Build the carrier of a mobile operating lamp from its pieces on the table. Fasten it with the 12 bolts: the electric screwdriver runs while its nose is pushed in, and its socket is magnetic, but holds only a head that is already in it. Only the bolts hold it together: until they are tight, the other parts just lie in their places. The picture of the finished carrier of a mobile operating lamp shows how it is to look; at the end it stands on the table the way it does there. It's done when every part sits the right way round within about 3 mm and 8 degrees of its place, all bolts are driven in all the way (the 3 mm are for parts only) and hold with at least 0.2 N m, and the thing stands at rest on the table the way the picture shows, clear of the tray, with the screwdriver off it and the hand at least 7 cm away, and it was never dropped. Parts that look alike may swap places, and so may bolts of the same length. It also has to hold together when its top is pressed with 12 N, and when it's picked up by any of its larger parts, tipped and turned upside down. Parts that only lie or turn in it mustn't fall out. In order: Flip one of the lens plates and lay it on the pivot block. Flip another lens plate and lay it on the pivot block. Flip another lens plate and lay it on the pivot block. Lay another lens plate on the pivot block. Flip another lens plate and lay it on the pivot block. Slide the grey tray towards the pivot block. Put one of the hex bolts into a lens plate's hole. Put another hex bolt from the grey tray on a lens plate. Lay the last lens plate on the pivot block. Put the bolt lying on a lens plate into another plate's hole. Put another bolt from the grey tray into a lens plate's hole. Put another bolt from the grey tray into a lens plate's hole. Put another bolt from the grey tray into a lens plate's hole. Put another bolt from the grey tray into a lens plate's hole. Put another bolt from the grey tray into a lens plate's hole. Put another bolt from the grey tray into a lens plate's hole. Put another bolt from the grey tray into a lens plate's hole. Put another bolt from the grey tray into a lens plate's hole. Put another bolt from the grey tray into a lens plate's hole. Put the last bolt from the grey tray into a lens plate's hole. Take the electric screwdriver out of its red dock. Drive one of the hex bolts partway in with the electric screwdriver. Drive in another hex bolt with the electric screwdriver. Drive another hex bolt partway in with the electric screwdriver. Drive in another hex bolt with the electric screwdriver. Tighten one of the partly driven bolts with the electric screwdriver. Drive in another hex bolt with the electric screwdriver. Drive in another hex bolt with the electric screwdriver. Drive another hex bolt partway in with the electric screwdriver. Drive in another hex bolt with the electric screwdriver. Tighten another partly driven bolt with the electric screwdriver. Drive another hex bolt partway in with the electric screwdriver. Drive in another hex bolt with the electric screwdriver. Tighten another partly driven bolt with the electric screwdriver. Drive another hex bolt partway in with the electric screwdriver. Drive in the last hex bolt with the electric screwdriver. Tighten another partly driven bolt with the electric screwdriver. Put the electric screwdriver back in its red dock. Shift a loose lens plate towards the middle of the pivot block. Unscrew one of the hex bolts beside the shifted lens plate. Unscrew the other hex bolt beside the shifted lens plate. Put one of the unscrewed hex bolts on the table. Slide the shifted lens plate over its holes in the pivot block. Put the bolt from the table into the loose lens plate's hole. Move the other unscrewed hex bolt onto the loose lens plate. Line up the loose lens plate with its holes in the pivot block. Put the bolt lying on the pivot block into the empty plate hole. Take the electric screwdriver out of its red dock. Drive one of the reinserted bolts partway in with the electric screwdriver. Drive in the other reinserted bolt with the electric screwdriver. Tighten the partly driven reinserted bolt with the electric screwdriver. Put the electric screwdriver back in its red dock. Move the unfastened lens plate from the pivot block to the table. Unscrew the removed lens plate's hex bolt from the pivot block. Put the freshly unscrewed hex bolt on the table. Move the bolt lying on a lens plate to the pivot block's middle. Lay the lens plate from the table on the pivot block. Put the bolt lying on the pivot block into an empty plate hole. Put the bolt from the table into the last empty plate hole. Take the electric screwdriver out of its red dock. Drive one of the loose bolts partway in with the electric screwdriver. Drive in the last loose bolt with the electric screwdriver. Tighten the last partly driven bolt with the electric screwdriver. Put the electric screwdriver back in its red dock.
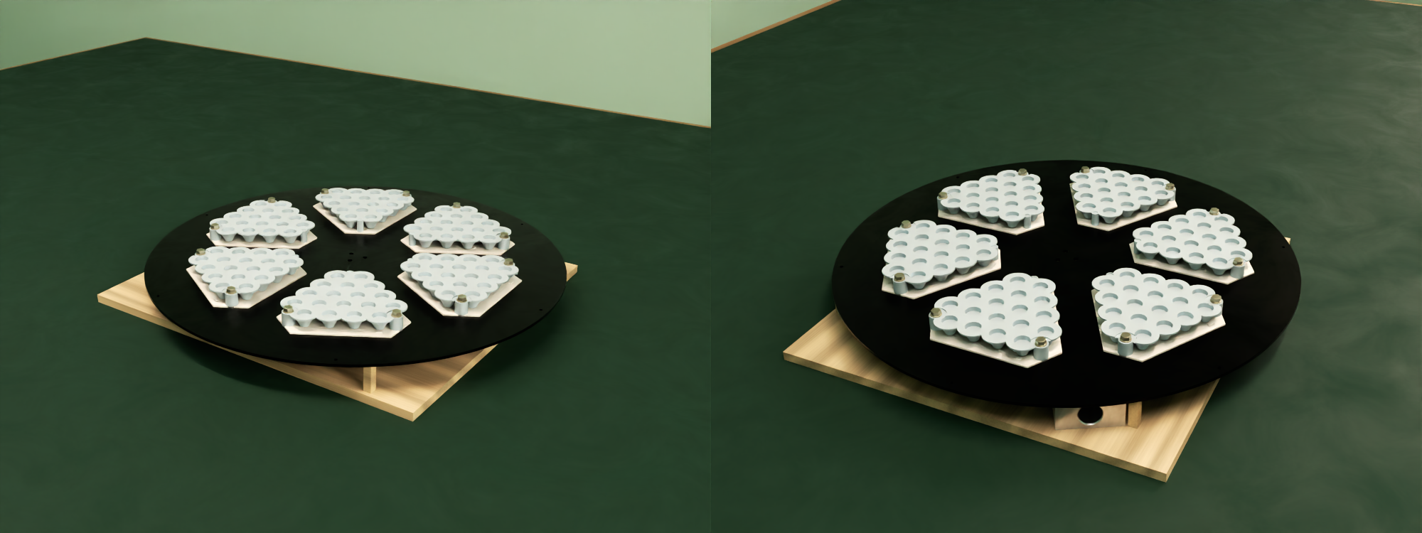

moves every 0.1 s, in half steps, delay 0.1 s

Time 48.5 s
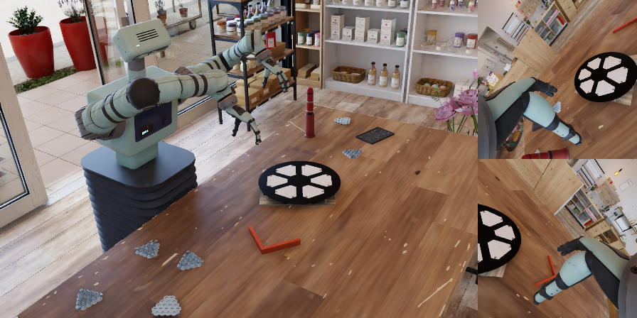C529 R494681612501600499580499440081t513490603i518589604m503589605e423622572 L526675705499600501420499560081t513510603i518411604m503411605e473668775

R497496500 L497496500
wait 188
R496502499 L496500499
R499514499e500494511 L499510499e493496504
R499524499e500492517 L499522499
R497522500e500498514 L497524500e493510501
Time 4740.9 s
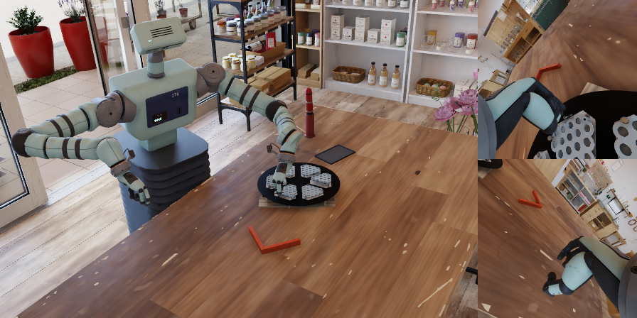C529 R406716576502600500574498433018t514518591i514560592m505536562e315670605 L520740613501600501537499593000t518463567i514459605m506464562e526702709

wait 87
L503496503
L506496506
L508496509
L511496509
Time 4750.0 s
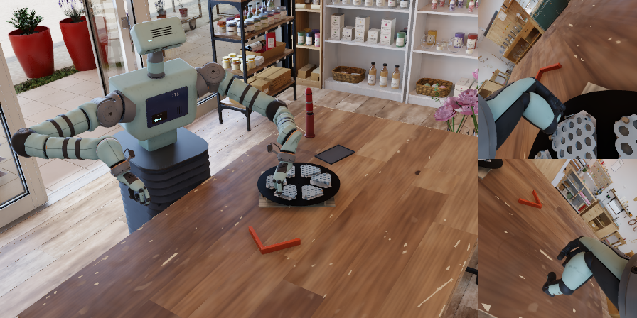C529 R406716576502600500574498433018t514518591i514560592m505536562e315670605 L521740614501600501537499593000t518463567i514459605m506464562e526702709

L514496509
L513498510
L508500509
L503500506
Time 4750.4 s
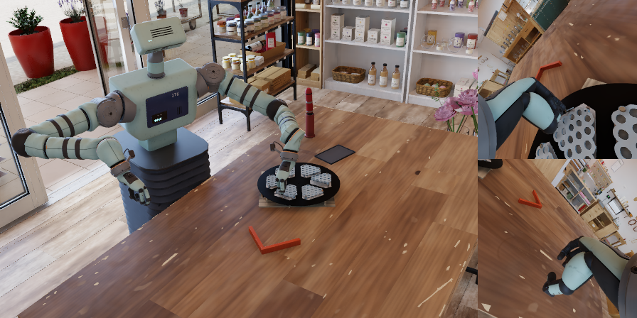C529 R406716576502600500574498433018t514518591i514560592m505536562e315670605 L524740615501600501537499593000t518463567i514459605m506464562e527702710

hold
hold
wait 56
L500498503
L501500501
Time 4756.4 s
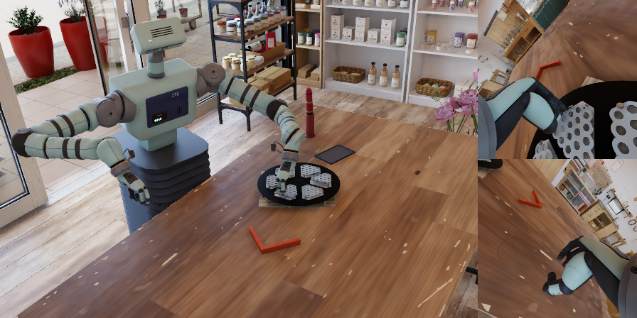C529 R406716576502600500574498433018t514518591i514560592m505536562e315670605 L524741616501600501537499593000t518463567i514459605m506464562e527702711

hold
L500500503
L500500503
L500500503
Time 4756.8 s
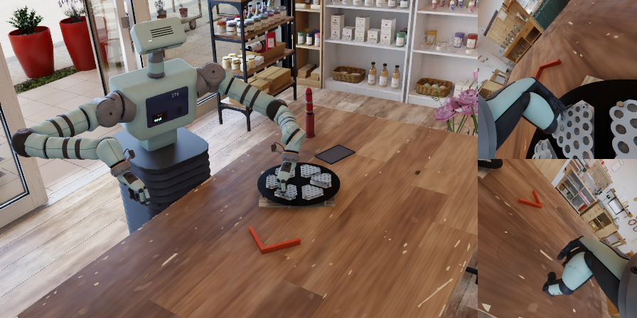C529 R406716576502600500574498433018t514518591i514560592m505536562e315670605 L524742615501600501537499593000t518463567i514459605m506464562e526702710

L500500503
L500500503
L500500503
hold
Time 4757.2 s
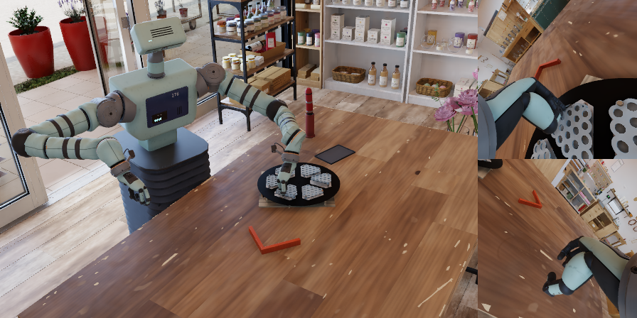C529 R406716576502600500574498433018t514518591i514560592m505536562e315670605 L524742616501600501537499593000t518463567i514459605m506464562e526702711

L501500501
L503500503
hold
L501500504i500501500
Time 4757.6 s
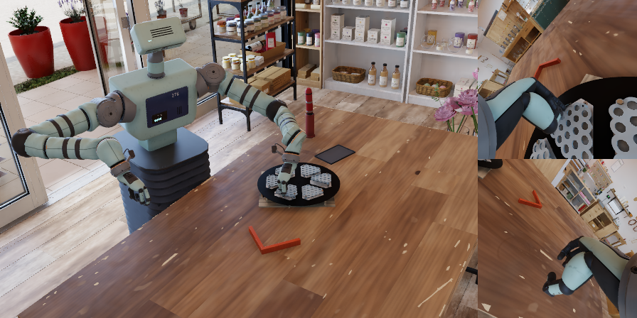C529 R406716576502600500574498433018t514518591i514560592m505536562e315670605 L524743616501600501537499593000t518463567i514459605m506464562e526703710

L500500506
hold
L500498506i500502499
hold
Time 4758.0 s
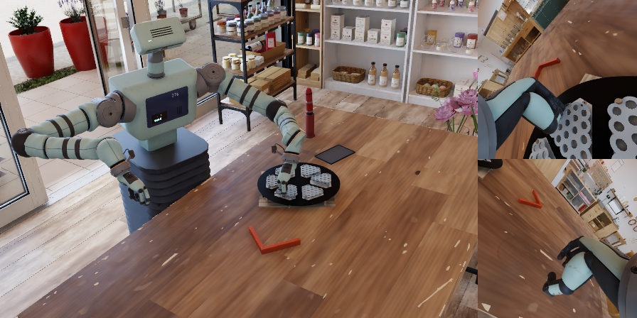C529 R406716576502600500574498433018t514518591i514560592m505536562e315670605 L524743616501600501537499593000t518463567i514458605m506464562e526703711

L501498504
Li500501500
hold
Li500502500
Li501504499
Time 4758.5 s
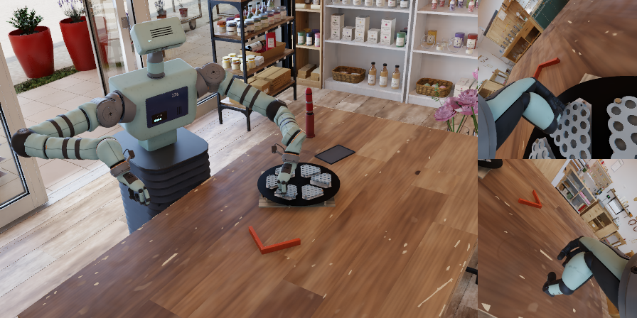C529 R406716576502600500574498433018t514518591i514560592m505536562e315670605 L524743616501600501537499593000t518463567i514457605m506464562e526703711

hold
L500498503
Li500501500
Li499499500
